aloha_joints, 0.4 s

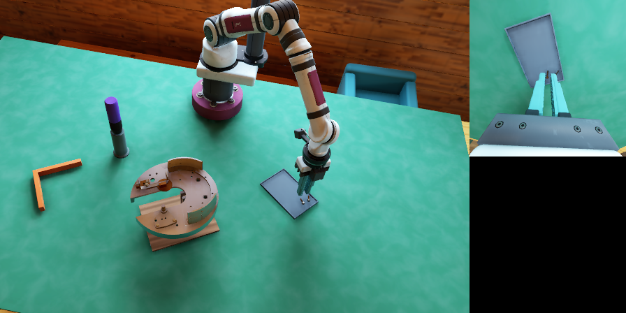R joints -43 47 88 -14 52 1, 334 313 50, 0 0 -100, -48 88 0, 11. Camera 1067 175 1042, -63 -6 -77, -18 98 7
[-0.756, 0.822, 1.543, -0.248, 0.904, 0.025, 0.14]

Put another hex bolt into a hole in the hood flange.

[-0.754, 0.828, 1.547, -0.241, 0.891, 0.026, 0.14]
